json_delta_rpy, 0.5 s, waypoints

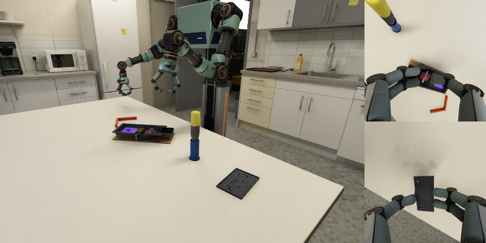R 368 -566 849, 0 8 -100, 58 -81 -7, 29, tips 0 -25 130, 12 22 131, -12 21 131. L 542 272 1027, 25 1 -97, 89 -41 22, 18, tips 0 18 129, 12 -17 130, -12 -17 130. Base. Camera 1042 1013 1221, -59 -73 -35, -78 63 0

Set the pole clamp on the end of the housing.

{"right": {"position": {"x": 36.1, "y": 50.3, "z": 0.8}, "rotation": {"roll": -2.6, "pitch": -2.2, "yaw": 34.7}, "grip": 0.12, "thumb": {"thumb_x": 0.0, "thumb_y": 6.4, "thumb_z": -2.8}, "index": {"index_x": 0.0, "index_y": -3.9, "index_z": -1.5}, "middle": {"middle_x": 0.0, "middle_y": -4.7, "middle_z": -1.6}}, "left": {"position": {"x": -0.1, "y": 0.1, "z": -0.2}, "rotation": {"roll": -0.1, "pitch": 0.0, "yaw": 0.0}, "thumb": {"thumb_x": 0.0, "thumb_y": 0.3, "thumb_z": 0.0}, "index": {"index_x": 0.0, "index_y": -0.1, "index_z": -0.1}, "middle": {"middle_x": 0.0, "middle_y": -0.1, "middle_z": -0.1}}, "base": {"forward": 0.0, "left": 0.1, "turn_left": 0.0}}
